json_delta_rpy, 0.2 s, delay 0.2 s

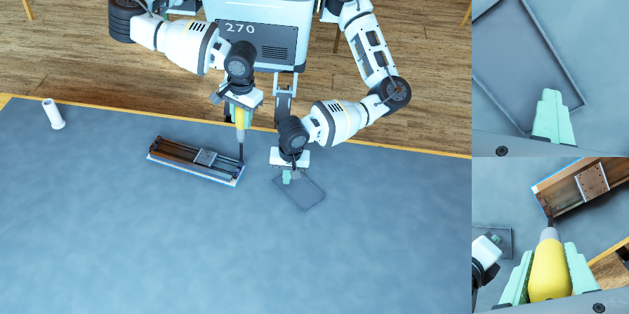R 438 13 213, 0 1 -100, -43 -90 0, 34. L 479 162 26, 0 0 -100, 5 -100 0, 0. Base. Camera 1236 161 1013, -63 -13 -76, -19 98 -1

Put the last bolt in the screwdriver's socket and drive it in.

{"right": {"position": {"x": -0.7, "y": 1.5, "z": -0.7}, "grip": 0.00}, "left": {"position": {"x": -2.6, "y": -0.5, "z": 1.0}, "grip": 0.27}}
